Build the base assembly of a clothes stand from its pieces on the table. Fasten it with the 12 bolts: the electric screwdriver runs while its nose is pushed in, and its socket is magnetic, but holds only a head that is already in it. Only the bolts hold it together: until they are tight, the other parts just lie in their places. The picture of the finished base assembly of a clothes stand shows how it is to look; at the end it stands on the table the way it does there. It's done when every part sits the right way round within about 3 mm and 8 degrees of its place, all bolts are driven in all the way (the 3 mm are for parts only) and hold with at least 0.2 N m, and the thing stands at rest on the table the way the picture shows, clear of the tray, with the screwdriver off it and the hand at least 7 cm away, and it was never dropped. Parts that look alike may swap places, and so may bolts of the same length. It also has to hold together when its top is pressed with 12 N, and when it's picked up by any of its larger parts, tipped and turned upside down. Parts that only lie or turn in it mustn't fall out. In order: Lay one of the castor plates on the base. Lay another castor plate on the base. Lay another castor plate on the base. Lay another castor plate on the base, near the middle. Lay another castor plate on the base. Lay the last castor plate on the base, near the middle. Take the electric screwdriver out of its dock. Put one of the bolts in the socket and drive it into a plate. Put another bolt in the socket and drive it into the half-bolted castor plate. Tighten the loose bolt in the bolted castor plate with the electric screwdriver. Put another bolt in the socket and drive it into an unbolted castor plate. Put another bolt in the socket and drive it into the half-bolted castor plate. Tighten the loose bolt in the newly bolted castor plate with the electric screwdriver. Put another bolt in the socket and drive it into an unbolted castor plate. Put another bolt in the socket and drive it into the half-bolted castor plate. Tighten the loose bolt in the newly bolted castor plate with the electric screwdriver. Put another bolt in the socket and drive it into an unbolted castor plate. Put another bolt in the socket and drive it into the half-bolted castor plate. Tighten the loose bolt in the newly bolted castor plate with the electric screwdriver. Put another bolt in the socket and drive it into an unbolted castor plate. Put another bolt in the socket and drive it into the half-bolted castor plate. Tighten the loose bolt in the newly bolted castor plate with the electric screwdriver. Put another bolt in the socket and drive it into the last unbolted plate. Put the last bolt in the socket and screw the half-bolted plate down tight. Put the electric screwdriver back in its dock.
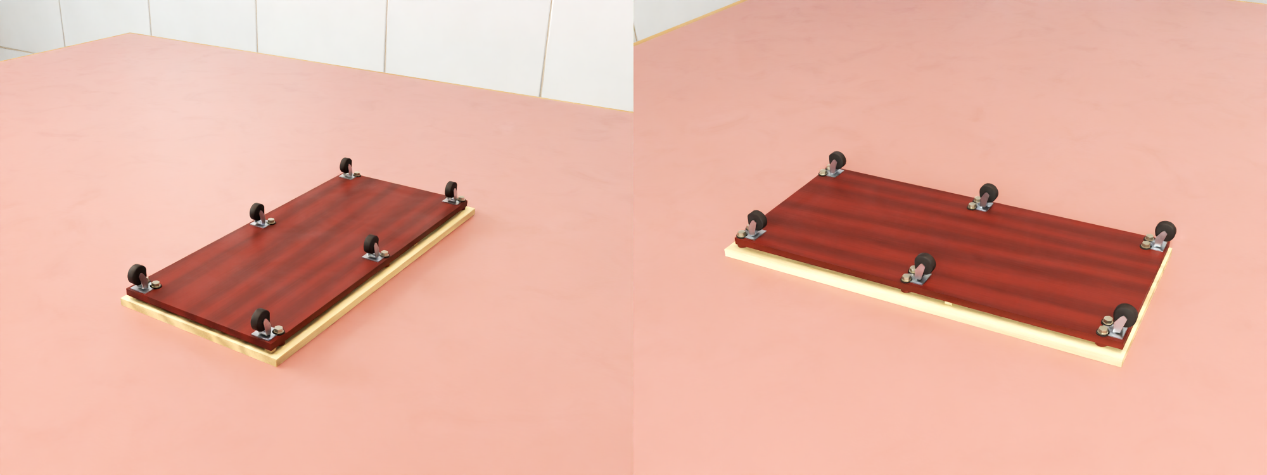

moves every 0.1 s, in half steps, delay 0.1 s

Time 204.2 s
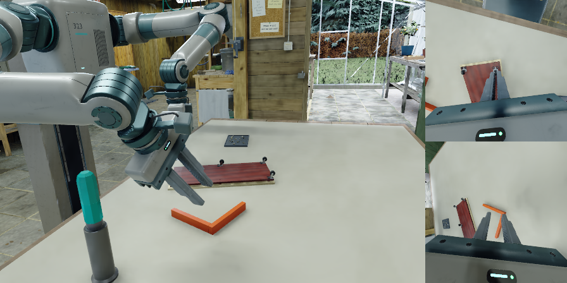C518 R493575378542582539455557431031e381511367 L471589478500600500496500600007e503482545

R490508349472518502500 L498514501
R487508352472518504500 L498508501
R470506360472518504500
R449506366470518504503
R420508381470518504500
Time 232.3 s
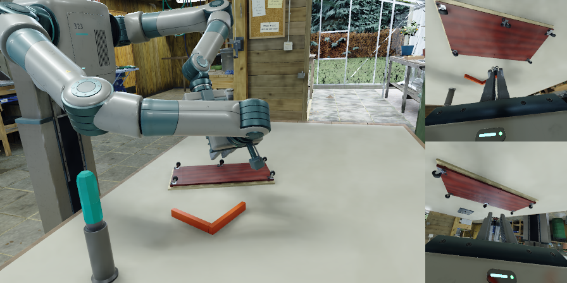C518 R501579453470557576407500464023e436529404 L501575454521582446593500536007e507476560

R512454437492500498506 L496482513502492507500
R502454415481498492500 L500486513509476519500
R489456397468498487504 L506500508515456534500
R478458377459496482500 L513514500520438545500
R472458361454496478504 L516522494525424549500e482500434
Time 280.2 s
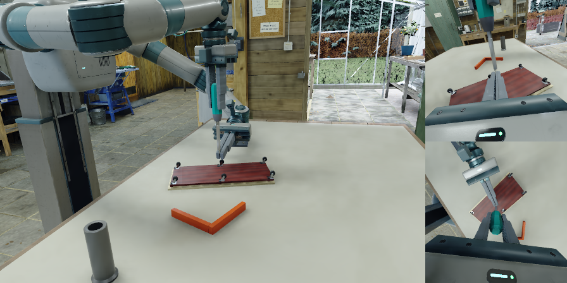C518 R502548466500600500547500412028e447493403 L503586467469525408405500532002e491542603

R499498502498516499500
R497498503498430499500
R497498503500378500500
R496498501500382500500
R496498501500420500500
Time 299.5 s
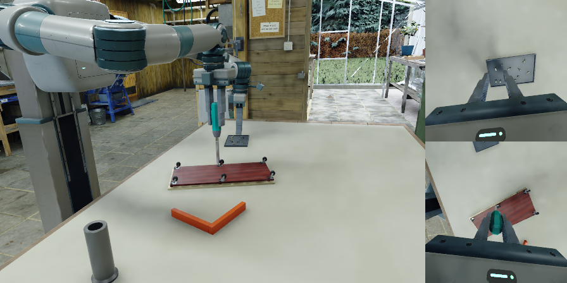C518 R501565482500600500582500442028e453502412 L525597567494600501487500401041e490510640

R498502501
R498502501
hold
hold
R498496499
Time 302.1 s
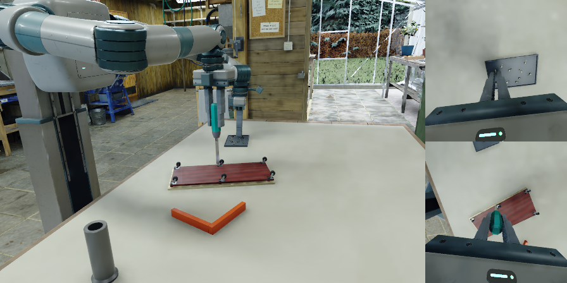C518 R501566482501600499582499442028e453502413 L525600567495600501486500401008e490512639

R502500501 L498506499
R499500504 L498504499
R495500503 L500502500500500500503
R494500500 L500500500500500500503
R494500498 L498498499500500500503
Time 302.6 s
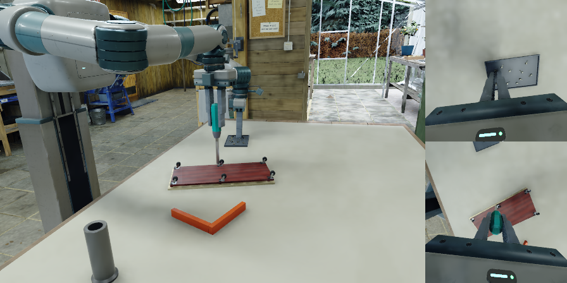C518 R501566482500600499582499442028e453502413 L525602567495600501486500401011e490513639

R497500495 L498498499500500500495
R500500494
hold
hold
hold
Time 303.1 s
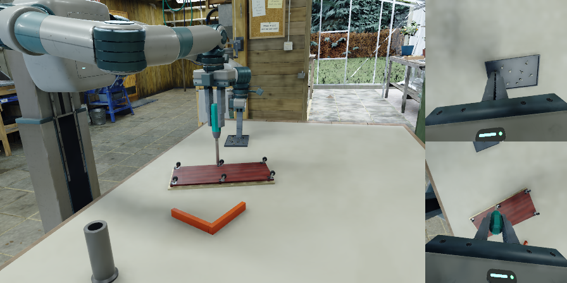C518 R501566481500600500582500442028e452502412 L525602567495600501486500401002e490513639

L498498499500500500495
hold
hold
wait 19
L498494499
L499480498
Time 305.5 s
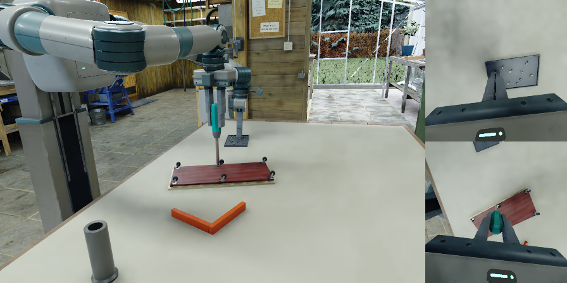C518 R501566481500600500582500442028e452502412 L525602567495600501486500401002e490513639

L499460496501500498500
L500440485496500491500
L502434471490498478500
L509444446477498456500
L518458424467498434500
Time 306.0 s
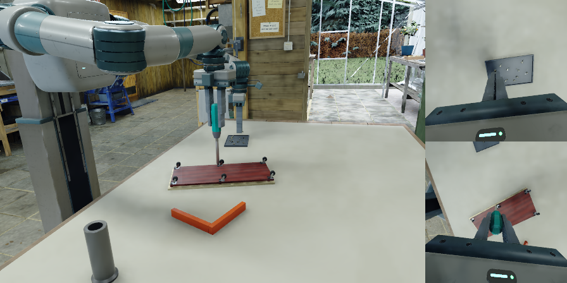C518 R501566481500600500582501442028e452502412 L526594564501600498486498401002e489509642

L520468404458502423500
L519472391450508421500
L515470386447514424500
L511472382447524426500
L506472381447534426500
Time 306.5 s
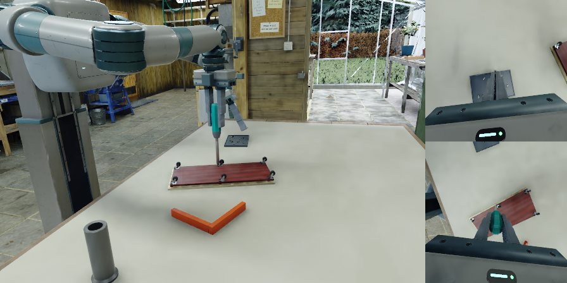C518 R501566481500600500582500442028e452502412 L530588546547583471478479405002e481518648

L500472377449546427500
L491470366452564430500
L483472360459580434500
L476480355472592440500
L471490362486596448500
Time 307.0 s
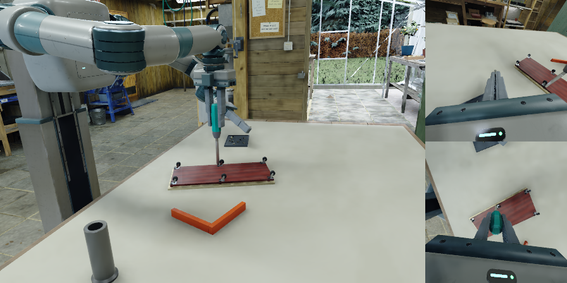C518 R501566481500600500582500442028e452502412 L531582521557541429434472430002e473533647

R498500499 L469496370500594458500
R498498501 L470498381510590465500
R498500501 L473500392520584473500e609430392
L476504403531576480500e614410381
R498502499 L480506413540568483500e607406371
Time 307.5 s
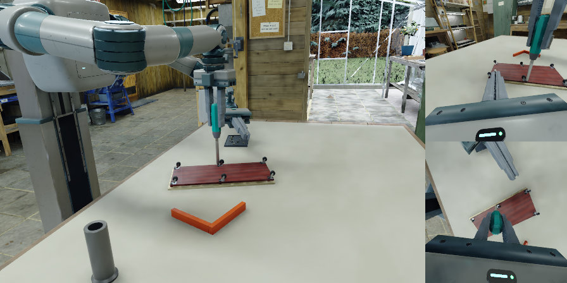C518 R501566482500600500582500442028e453502412 L526581496515531406402493483002e488528630

R498504499 L482510418546566484500
R498508501 L485512423551564488500
L487522432545554490500
R498508501 L487530444533540493500
L486542454520524495500
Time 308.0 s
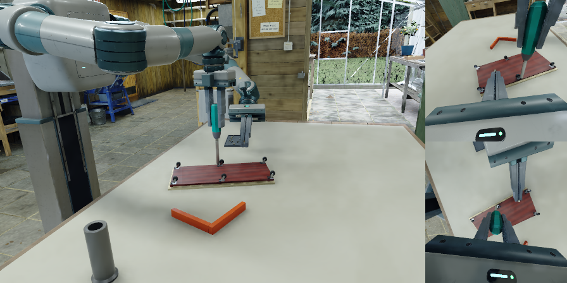C518 R501566482500600499582500442028e453502413 L523584480480556420403500525002e504513603

L488548463
L489544472
L493536481
L497526489
L495522494
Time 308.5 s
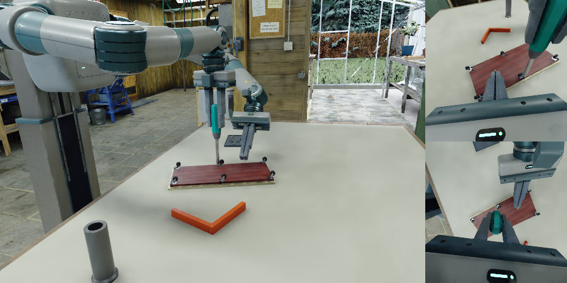C518 R501566482500600499582500442028e453502413 L521592474475561425405500532002e504517594

L497518497
L498514499
L498512499
L496510501
L496508501
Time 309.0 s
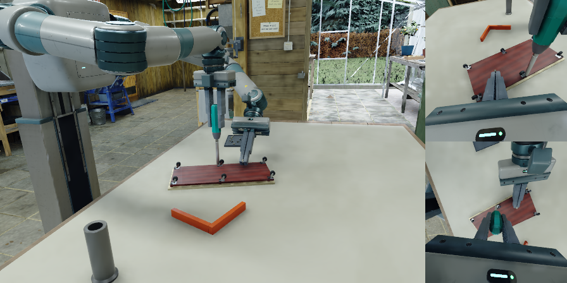C518 R501566482500600499582500442028e453502413 L521596473475561425405500532002e504519593

R498504501 L498508499
hold
hold
hold
hold
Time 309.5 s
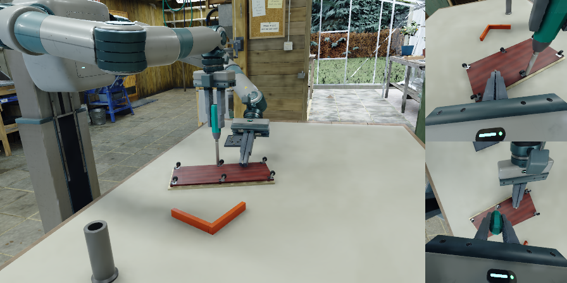C518 R501566482500600499582499442028e453502413 L521597473475561425405500532002e503520593

hold
hold
hold
hold
hold
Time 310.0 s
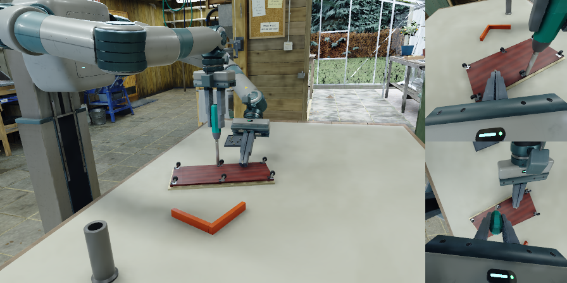C518 R501567482500600499582499442028e453502413 L521597473474561425405500532002e503520593

hold
hold
hold
hold
hold
hold
L498506499
L500508500
hold
hold
L500510500
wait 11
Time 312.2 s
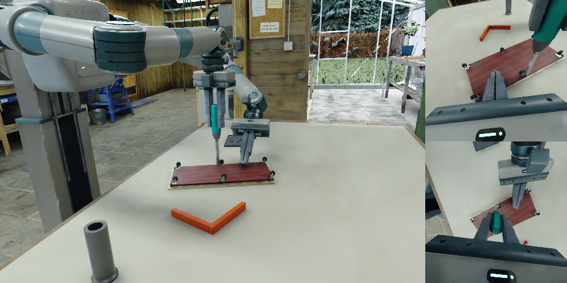C518 R501566482500600499582499442028e453502413 L521597473474561425405500532002e503521593

hold
hold
hold
hold
hold
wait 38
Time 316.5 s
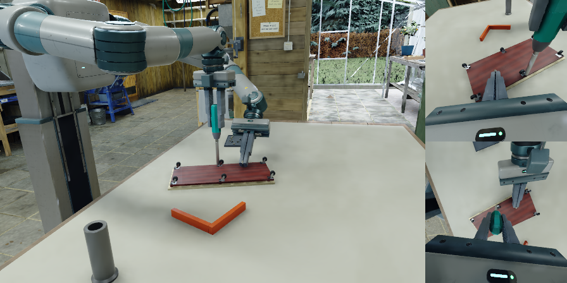C518 R501566482500600499582499442028e453502413 L521597473474561425405500532002e503521593

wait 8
R498502501
R498498501
R498494501
R498490501
R498488501
R498484501
R498478501
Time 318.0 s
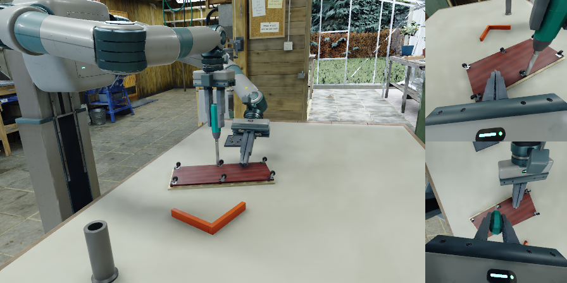C518 R501566482501600499582499442028e453502413 L521597473474561425405500533002e503521593

R496476501
R496470501
R494460500 L500508500
R494446492 L498496499
R497434480 L494480500498498499500
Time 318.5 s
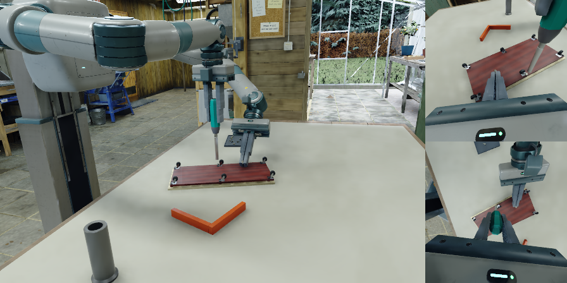C518 R500560482500600500582500442028e453498412 L521597473474561425405500532002e503520593

R501424454 L477464502486498504500
R504418430 L453448503468500511500
R503424418 L430446505451500517500
R507436421 L413450504439500522500
R507462442 L420460495444500519500e430622548
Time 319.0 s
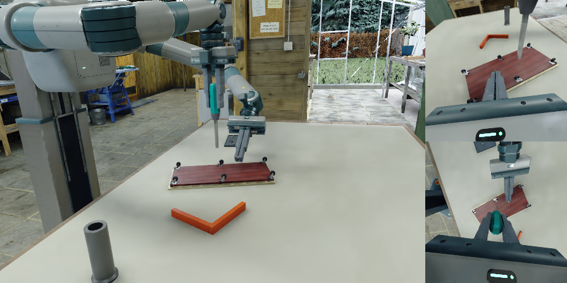C518 R501546472500600500582500442028e449490405 L514590473472547416405500532002e498530603

R506488464 L438472484459500513500
R503508484 L460480474475500507500
R500514494 L472488467
R497512497 L479494471
L486494477
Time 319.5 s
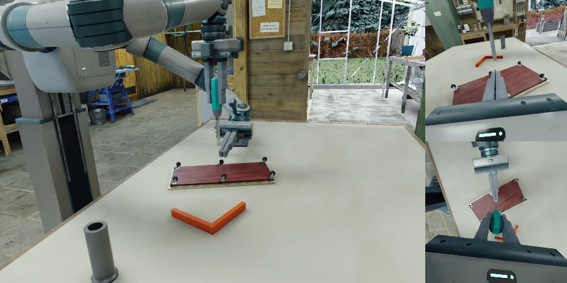C518 R502545466500600500582500442028e447490403 L504586470469525408405500532002e491542604

L489496482
L490498485
L493498488
hold
L497496497
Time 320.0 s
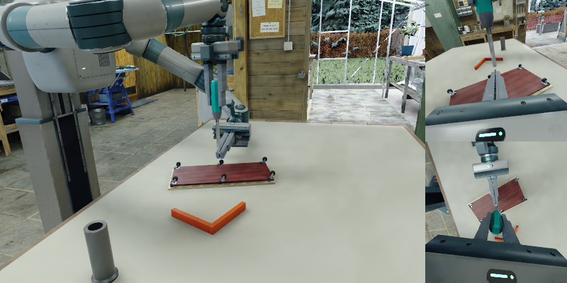C518 R502546466500600500582500442028e447491402 L502585466469524408405500532002e491542603

hold
R498496501
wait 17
R498498499
R498502499
R498506499
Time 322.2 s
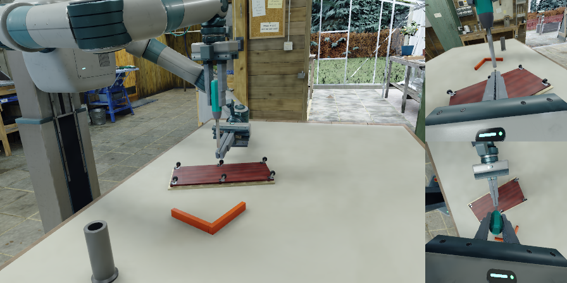C518 R502546466500600500582500442028e447491402 L502585466469524408405500532002e491542602

R500508500
R500508500
hold
R498504501
R498502501
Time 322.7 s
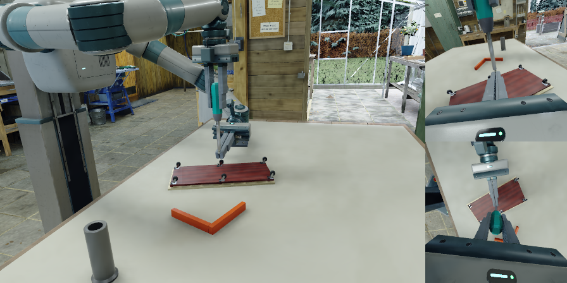C518 R503548466500600500582500442028e447492402 L502585466469524408405500532002e491542602

R498502501
hold
R498500501
hold
R498496499
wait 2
L498498501
hold
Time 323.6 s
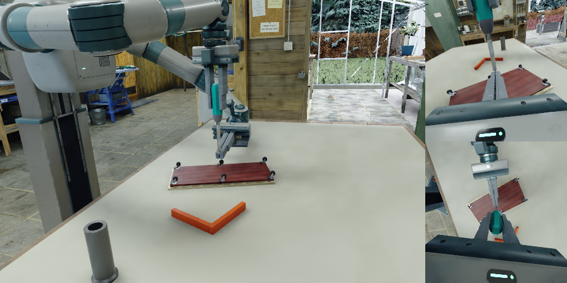C518 R503548466500600500582500442028e447492403 L502585466469525408405500532002e492542602

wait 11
R496498501
R495498503
R493500504500498500500
R493500504500462500500
R495500503500418500500
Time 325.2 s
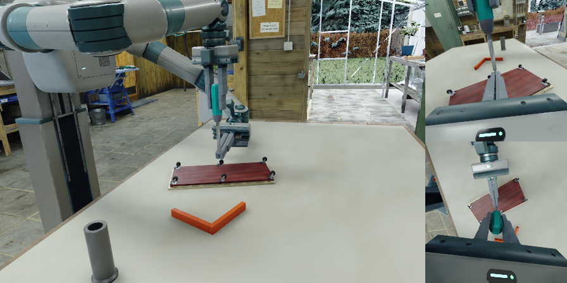C518 R502549466500600500584500446028e447492402 L502585466469525408405500532002e491542602

R498498501500378500500 L498496499
R498498499500358500500
R498498501500350500500
R498498501500352500500
R495498503500420500500
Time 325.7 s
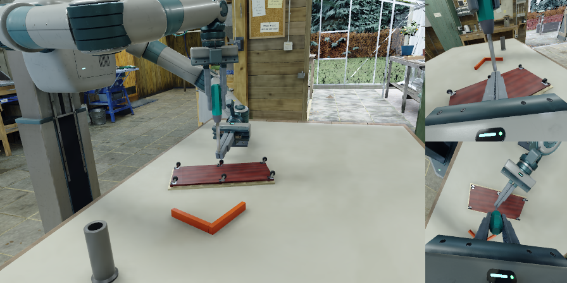C518 R502549466501600500595499532028e447491402 L502585466469525408405500532001e492542602

R495496503502512501500
R496498501502590501500
R499498498502632501500
R501498498502648501500
R502498501502652501500
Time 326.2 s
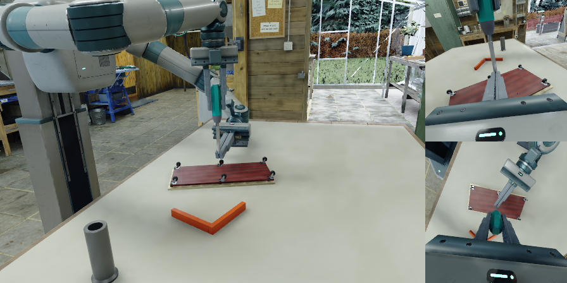C518 R502549466500600500599500490028e447492402 L502585466469524408405500532001e491542602

R499498502500654500500
R497498503500654500500
R495496503500654500500
R494496498500648500500
R495496496500580500500
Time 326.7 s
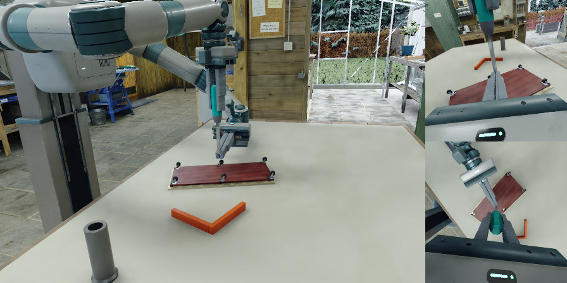C518 R502549466500600499542499409028e447494403 L502585466469525408405500532001e491542602

R497496497500488500500
R498496499500410500500
R498496501499372502500
R497496503499392502500
R495496503499432502500
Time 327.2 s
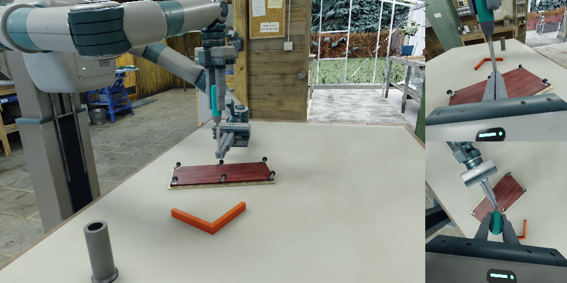C518 R502549466500600500573500432028e447493402 L502585466469524408405500532001e491542602

R496496501
hold
hold
hold
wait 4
L498500499500500500514
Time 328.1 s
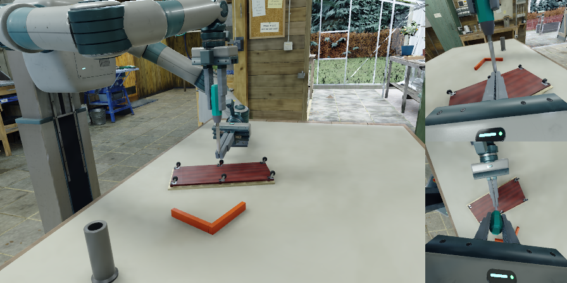C518 R502549466501600500581499442028e447493402 L502585466469524408405500532002e491542602

hold
hold
hold
L500496508
R499496502 L503492520
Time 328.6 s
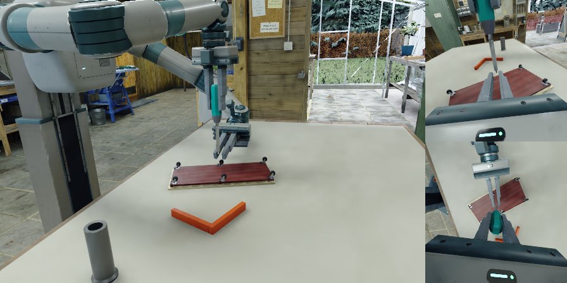C518 R502549466500600500581500442028e447493403 L502585466469524408405500532016e491542602

R499494502 L507488531
L510486536
R498494501 L509488532
hold
hold
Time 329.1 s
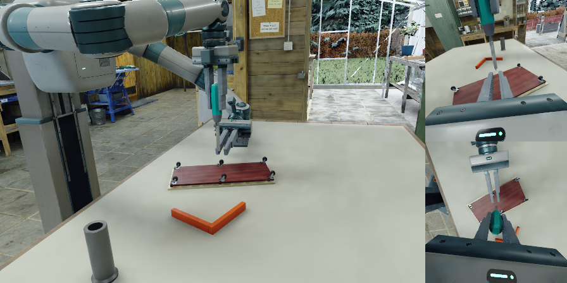C518 R502549466500600500581500442028e447493403 L504584472469524408405500532016e491541607

hold
L498498501
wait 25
L500494513502502499500
L506492529503504497503
L511494553510514488500
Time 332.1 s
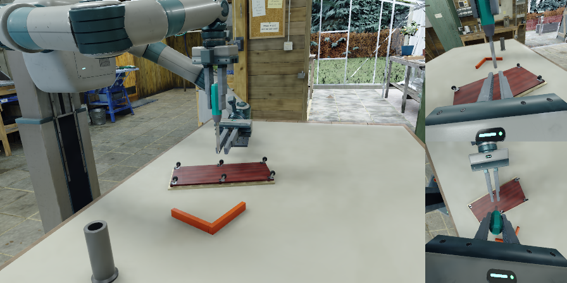C518 R502548466500600500581500442028e447493403 L504583473468525408405500533016e491540608

R498496501 L514498575514528479507
R496502513 L518504597524542469500
R493512531 L520508618534554462504e548402499
R491524552 L522510631544558457500
R491532568501498498500 L525510643551556453504
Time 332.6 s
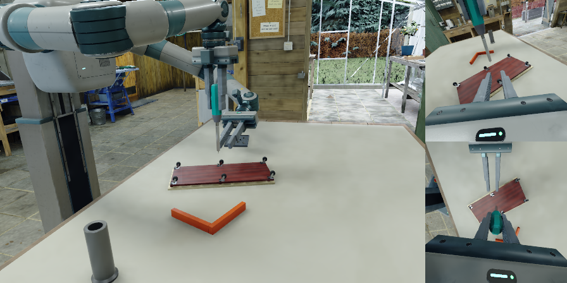C518 R502550468500600500581500442028e449494405 L507584489455543422416509554027e498525612

R492538562 L532510647557550448500
R495542544 L538510649562542445504e534370506
R497538524 L542510648567534441500
R497532512 L546510649571524435504
R497522503 L547508651572514431500
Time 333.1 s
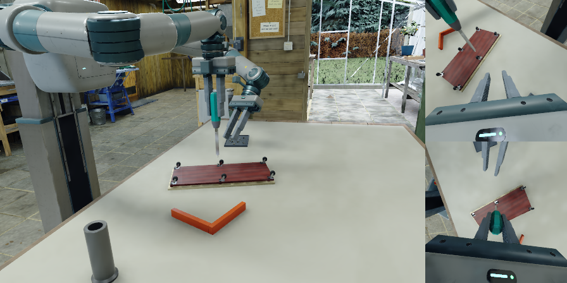C518 R501558478500600500582500442028e452499410 L514586517459582460440508579039e504500615

R498518501 L551506654571504427503
R498514501 L551504646563496427500
R498512501 L547504631556490429500
R498510501 L536514596542490443500e502464492
R498510501e503504505 L522526559526494462500
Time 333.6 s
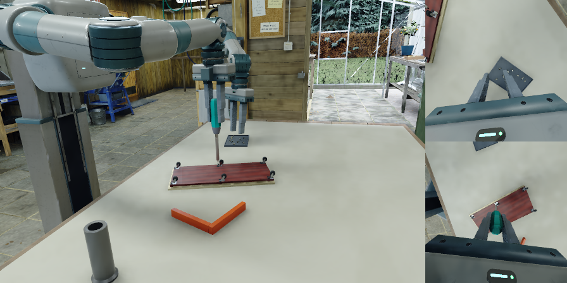C518 R501562479500600500582500442028e451501410 L523589546502600502442500581042e504485619

R498508499 L511532528e505508483
R500504500e501496504 L503530511
R498506499 L496528505e503524490
R500502500 L497522503
R498504499 L498516501
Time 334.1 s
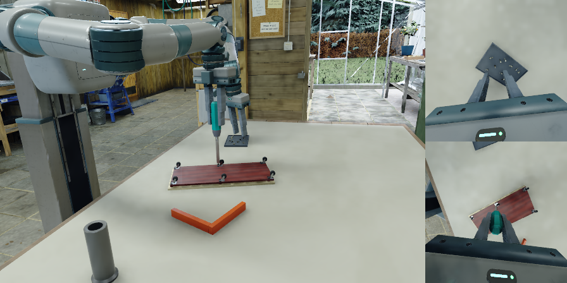C518 R501564479500600500582500442028e452501410 L526594551514599510440500580042e504485617

R498502501
R498500501
R498500499
R498500499
hold
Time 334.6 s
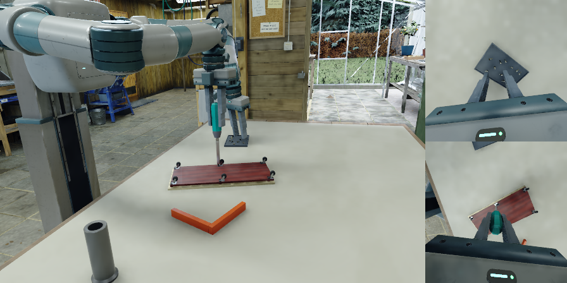C518 R501565479500600500582500442028e452502410 L526596551514599510441500580042e504487617

hold
hold
hold
hold
hold
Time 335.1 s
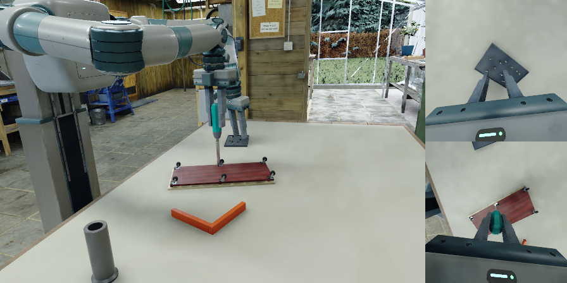C518 R502565479500600500582500442028e452502410 L526596551514599510441500580042e504487617

hold
hold
hold
hold
hold
hold
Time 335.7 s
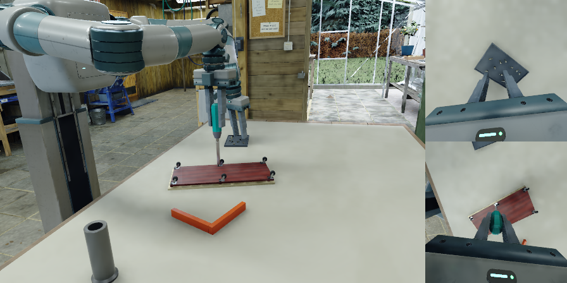C518 R502565479500600500582500442028e452502410 L526596551514599510441500580042e504487617

hold
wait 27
L498498499500500500472
R496498499 L496502499
R494498498 L497506497500500500481
R494500498 L495510496
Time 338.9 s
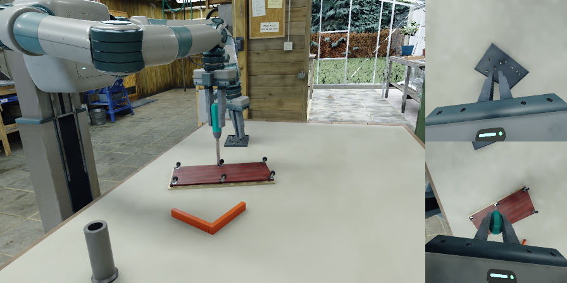C518 R501565479500600500582500442028e452502410 L526597551514599510441500580006e504487617

R494500498 L496510499
R496502499 L496512499
R496502499 L498512499
R496502499 L498512499
R495504496 L498512499
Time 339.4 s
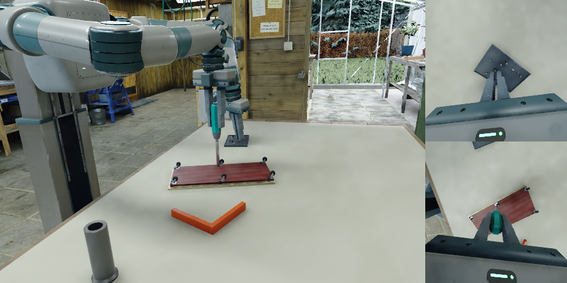C518 R501565479501600500582499442028e451502410 L525600551514599510441500580006e504489616

R497504497 L498510499
R499504498 L498506499
R500502500 L498504499
R499502502 L498502499500500500503
R495502503 L498502499500500500503
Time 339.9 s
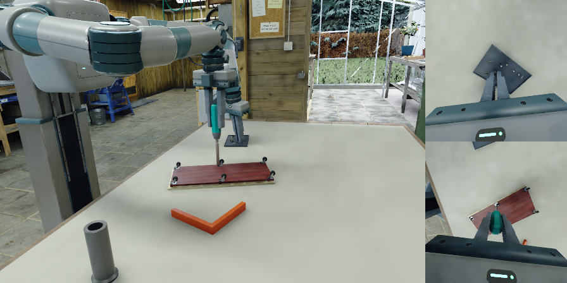C518 R501566479500600500582500442028e451503410 L525601551514599510441500580006e504491616

R494502500 L498500499500500500503
R492502498 L498500499500500500503
R495502494 L498498499501500498503
L498498499501500498503
R499500498
